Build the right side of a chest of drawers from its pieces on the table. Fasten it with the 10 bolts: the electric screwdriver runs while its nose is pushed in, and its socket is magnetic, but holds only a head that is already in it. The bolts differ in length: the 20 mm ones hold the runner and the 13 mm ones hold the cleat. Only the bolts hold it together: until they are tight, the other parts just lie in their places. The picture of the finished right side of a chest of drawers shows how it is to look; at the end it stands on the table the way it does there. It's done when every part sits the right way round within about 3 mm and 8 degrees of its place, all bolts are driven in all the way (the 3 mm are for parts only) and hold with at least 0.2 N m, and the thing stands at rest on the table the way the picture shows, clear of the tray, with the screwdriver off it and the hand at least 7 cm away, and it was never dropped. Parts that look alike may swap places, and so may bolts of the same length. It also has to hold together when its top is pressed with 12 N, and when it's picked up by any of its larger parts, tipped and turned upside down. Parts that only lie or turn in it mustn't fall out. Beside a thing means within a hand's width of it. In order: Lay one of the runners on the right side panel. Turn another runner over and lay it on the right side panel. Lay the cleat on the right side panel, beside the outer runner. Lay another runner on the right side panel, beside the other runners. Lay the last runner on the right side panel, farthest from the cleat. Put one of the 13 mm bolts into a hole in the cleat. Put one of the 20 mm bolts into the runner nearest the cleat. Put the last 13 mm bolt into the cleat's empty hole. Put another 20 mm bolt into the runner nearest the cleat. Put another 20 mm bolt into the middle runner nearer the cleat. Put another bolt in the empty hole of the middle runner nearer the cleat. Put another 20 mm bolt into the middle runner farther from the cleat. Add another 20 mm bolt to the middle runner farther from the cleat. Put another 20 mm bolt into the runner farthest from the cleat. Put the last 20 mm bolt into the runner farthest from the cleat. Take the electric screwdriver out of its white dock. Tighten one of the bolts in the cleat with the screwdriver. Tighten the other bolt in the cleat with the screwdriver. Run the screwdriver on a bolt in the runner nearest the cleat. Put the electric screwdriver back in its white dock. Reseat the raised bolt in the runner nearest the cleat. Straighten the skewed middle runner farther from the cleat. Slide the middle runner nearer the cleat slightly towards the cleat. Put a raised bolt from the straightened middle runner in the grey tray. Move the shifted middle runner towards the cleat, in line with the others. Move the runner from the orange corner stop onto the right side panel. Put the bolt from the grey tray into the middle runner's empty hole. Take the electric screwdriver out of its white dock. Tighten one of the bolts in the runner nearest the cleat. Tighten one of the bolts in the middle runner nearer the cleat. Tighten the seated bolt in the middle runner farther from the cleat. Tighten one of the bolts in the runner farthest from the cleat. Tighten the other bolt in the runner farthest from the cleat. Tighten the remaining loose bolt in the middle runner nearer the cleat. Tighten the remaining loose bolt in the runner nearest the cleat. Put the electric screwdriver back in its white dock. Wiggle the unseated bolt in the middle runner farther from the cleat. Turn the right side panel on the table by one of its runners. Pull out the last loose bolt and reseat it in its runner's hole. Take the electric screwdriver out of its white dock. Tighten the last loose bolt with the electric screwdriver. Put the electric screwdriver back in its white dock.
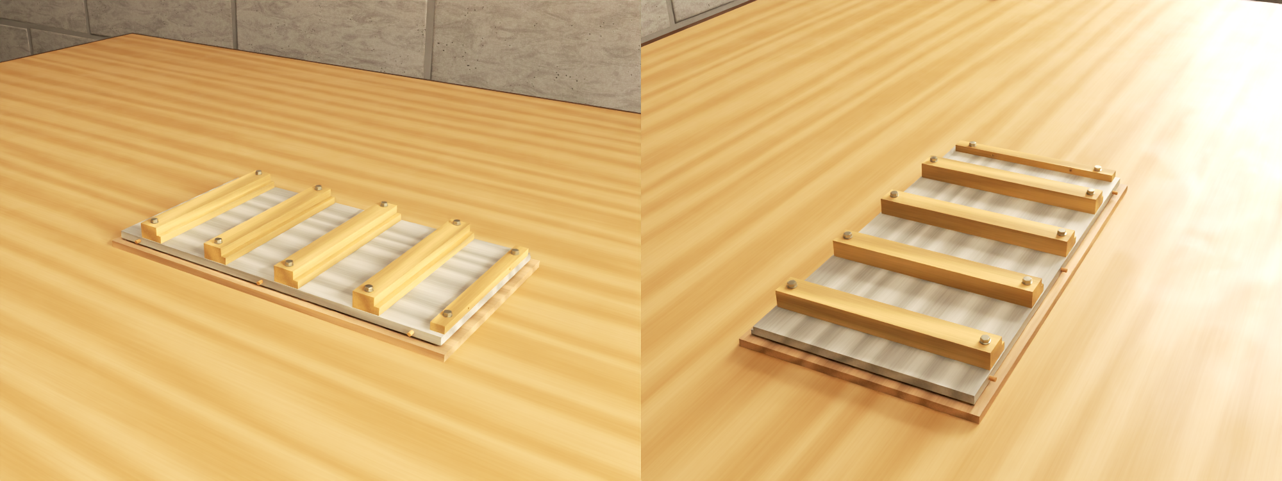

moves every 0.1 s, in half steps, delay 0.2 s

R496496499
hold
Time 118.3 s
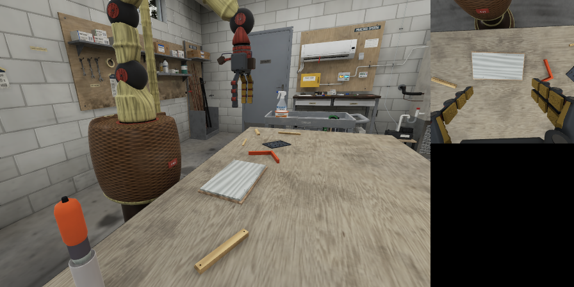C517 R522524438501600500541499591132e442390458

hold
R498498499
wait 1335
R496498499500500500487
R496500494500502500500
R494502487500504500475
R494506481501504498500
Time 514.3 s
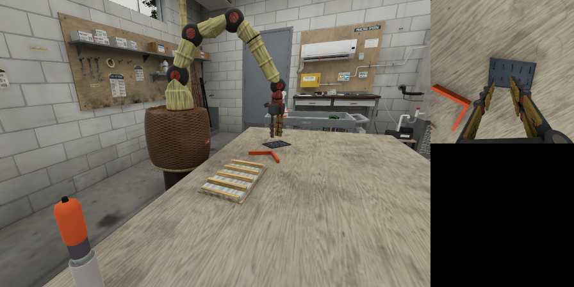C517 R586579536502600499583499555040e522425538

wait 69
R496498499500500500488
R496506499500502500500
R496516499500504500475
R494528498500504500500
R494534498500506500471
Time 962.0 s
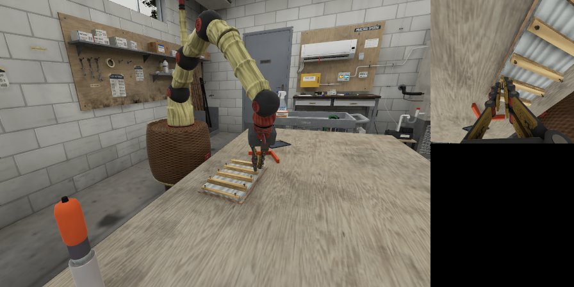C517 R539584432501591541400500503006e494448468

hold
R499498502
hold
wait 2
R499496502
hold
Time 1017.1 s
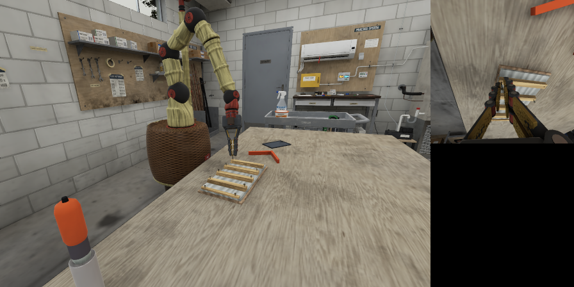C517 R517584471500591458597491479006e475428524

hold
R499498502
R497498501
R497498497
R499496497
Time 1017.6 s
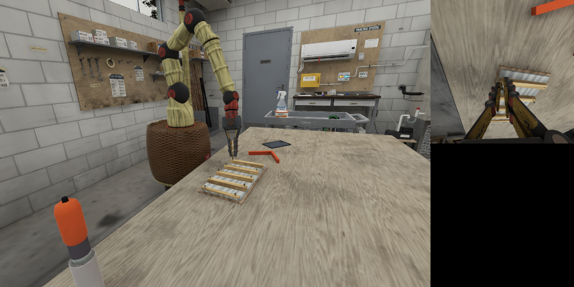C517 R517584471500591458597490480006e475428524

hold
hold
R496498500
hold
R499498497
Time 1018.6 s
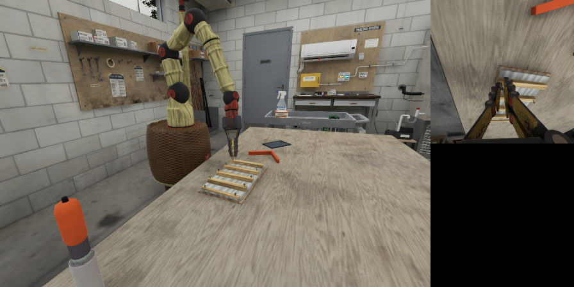C517 R517584471500591457597490480006e475429524

R498500499
hold
R498500499
hold
hold
hold
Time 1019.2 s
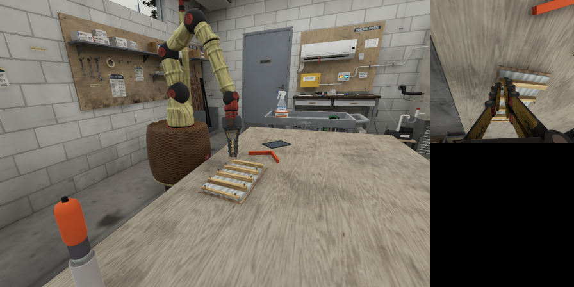C517 R517585471500591457597490480006e475429524

hold
hold
hold
hold
hold
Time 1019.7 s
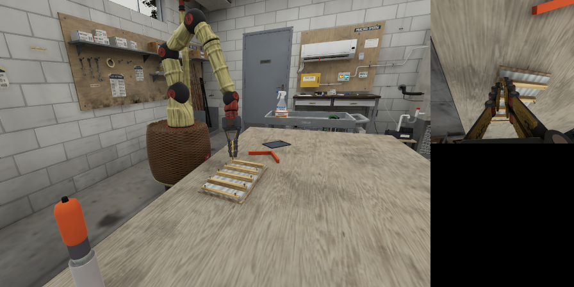C517 R517585471500591457597490480006e475429524

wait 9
R498500499
R498502499
R498504499
R497502501
R497502501501500498500
R500500500501500498507
hold
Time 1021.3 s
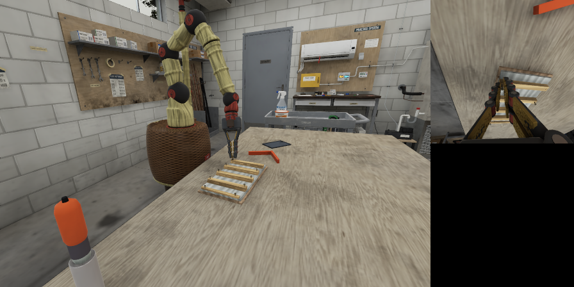C517 R517586471500591458597490480006e475430523

hold
hold
hold
hold
R497494501
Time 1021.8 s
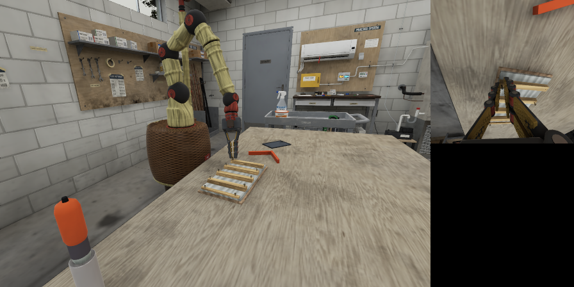C517 R517586471501591458597490479014e475430523

R497488501
R499482502
R502474505502500501500
R510468512506500500503
R526466523511498500500
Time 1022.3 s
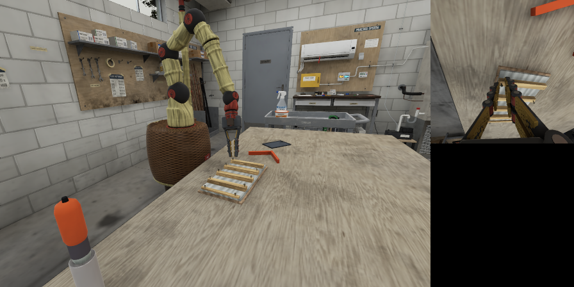C517 R517584472501591458597490480013e474429524

R540470537519496501497
R557476554525496501500
R570482563530494501500
R574488569530490501500
R576490570526486499500
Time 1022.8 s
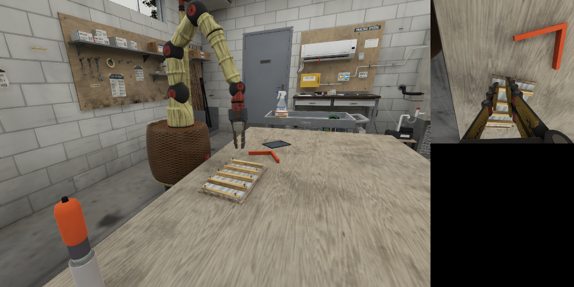C517 R528577481501596472598493481014e478420524

R575492572522482500500
R575492572517478500500
R578494570511474498500
R578496570510472497500
R575496572509472499500
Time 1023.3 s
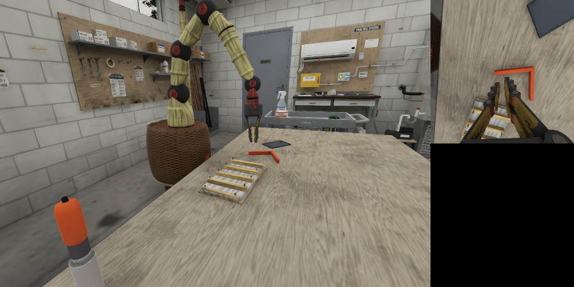C517 R548575500503599490600497496010e489419525

R576496570507472498500
R577496568507472498500
R575496567507472498500
R574496569507474498500
R575500572508476497500
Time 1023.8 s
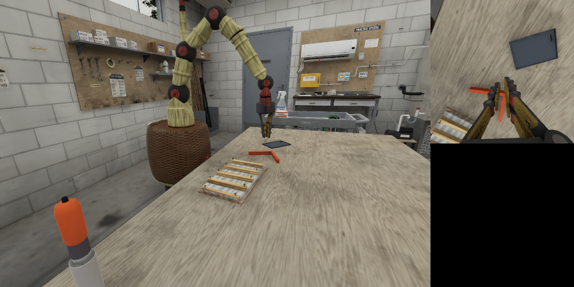C517 R571574520505600497597496523010e502424532

R575508572507480494500
R574516569507484494500
R571520568505488491500
R566524562506490490500
R555528553504492489500
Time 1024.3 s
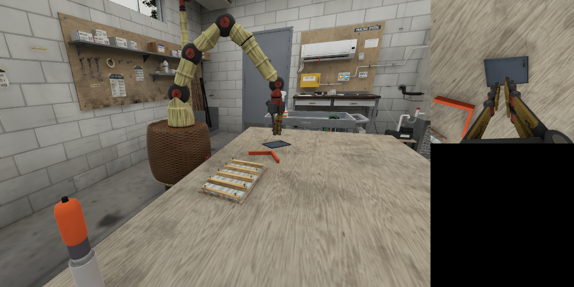C517 R589577537507600502592493538010e512430538

R543530540504496491500
R528530528504498495500
R515526516503498497500
R506520507501498496500
R499510502
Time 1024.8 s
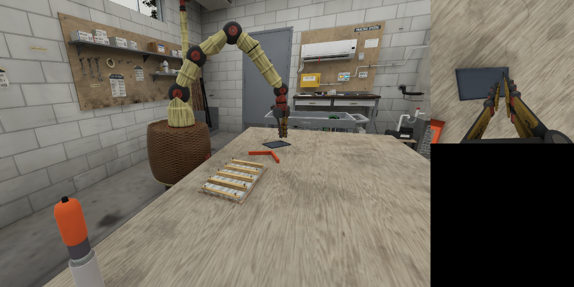C517 R601585549513599505589486542010e521438543

hold
hold
hold
hold
hold
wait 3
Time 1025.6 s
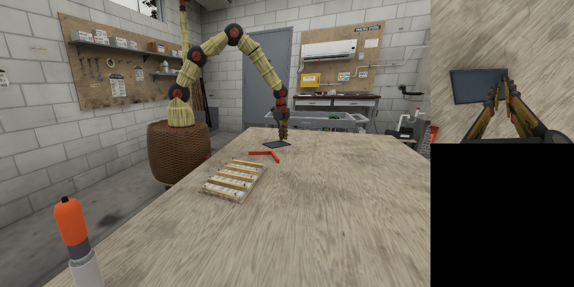C517 R602588549514599506589485543010e523440543

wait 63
R497500501
R497504503500502500500
R497508507
R496512511500504500500
R495514513
R496512509500502500500
R498508506501502498500
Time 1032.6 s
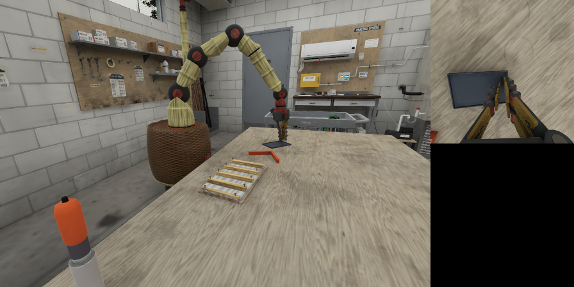C517 R602590551514599505590485541010e524442544

R497506501
R498502499
hold
hold
R498498499500500500497
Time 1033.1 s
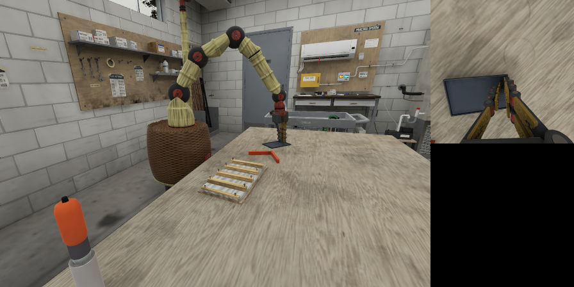C517 R602593552514599505590485540010e525443545

hold
R498498499500500500497
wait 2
R496496499
R494496498
R493494497
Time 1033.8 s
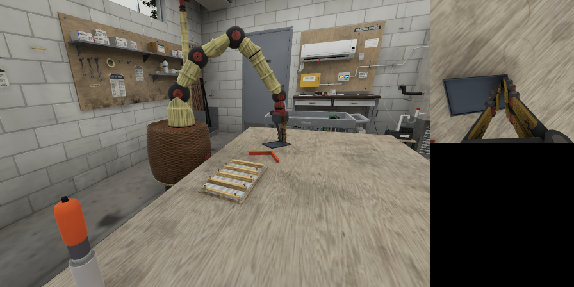C517 R602593552514599505590485540006e525443545

R489494496
R489496496
R493498497500500500505
R496498499
hold
